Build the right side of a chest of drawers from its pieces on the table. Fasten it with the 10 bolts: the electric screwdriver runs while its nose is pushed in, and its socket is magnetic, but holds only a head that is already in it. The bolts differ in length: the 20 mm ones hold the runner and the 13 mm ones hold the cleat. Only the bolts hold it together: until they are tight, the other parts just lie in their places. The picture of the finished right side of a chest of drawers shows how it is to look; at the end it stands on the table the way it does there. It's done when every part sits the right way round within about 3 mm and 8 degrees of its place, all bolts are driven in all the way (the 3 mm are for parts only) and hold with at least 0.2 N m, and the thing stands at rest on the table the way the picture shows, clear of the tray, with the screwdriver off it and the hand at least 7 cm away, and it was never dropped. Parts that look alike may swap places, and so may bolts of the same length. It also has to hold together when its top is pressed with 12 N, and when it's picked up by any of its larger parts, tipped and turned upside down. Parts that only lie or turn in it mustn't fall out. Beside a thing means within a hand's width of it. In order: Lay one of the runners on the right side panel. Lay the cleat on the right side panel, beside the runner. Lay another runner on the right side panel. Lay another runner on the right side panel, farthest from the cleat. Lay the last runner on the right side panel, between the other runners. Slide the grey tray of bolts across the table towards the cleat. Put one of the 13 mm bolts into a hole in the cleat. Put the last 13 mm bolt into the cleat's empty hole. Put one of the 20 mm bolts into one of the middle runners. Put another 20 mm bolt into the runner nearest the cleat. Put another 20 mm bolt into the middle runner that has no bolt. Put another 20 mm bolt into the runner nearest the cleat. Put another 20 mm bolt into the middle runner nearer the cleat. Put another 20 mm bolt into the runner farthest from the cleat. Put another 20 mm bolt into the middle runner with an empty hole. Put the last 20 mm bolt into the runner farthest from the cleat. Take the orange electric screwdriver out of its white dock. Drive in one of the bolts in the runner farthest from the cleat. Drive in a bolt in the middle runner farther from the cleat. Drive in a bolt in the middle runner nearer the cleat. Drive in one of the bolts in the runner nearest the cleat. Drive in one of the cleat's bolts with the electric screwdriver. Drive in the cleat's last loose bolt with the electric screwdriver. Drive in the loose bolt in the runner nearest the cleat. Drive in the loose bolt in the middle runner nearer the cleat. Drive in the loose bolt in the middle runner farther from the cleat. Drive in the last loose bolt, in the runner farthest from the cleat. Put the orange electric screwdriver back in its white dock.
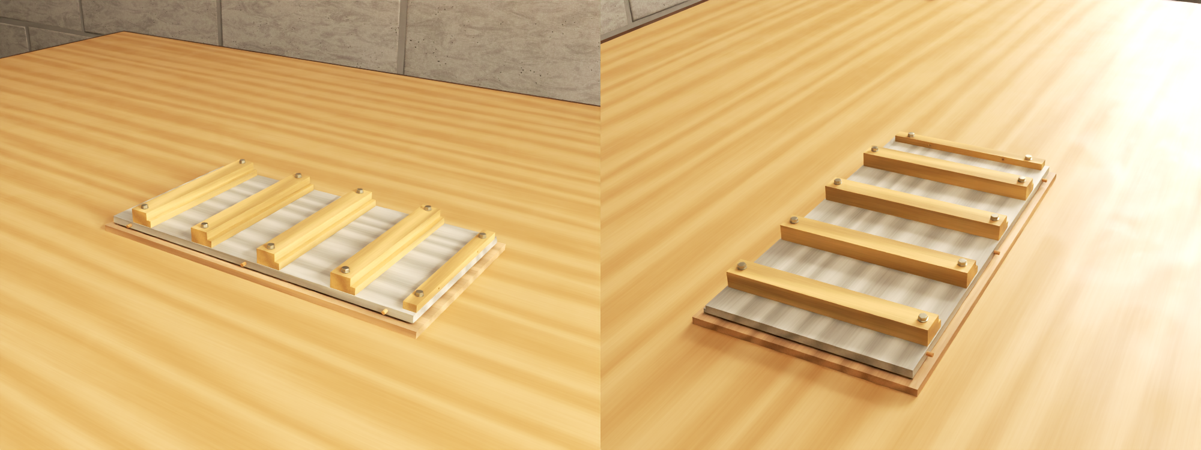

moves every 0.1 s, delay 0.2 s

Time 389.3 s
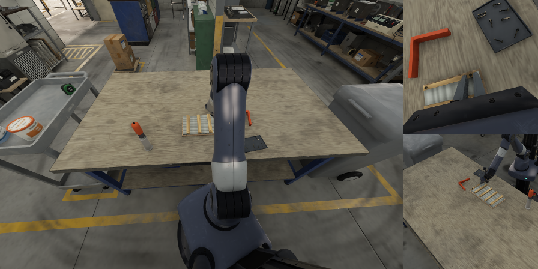C553 R543667386551586507505506400014e516548332

R501491499
R501485499
R506482496498502501500
R519487488491507504500
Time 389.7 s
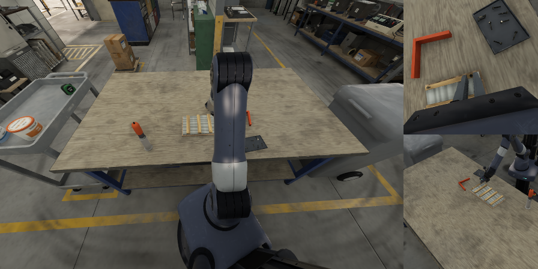C553 R543664386551586508505506400014e516547331

R528493483485510507500
R529497482483512511500
R526498483483512515503
R525498484484511519500
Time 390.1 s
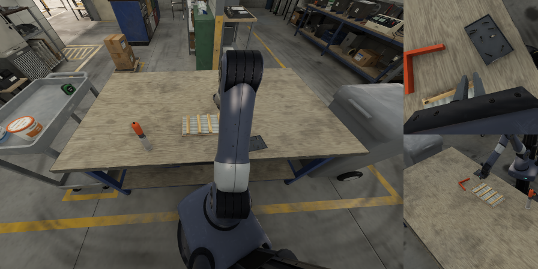C553 R551659381544589489495490401014e522545329

R522499486486510522495
R520499488490509524500
R519499489494508526500
R517499490498506527500
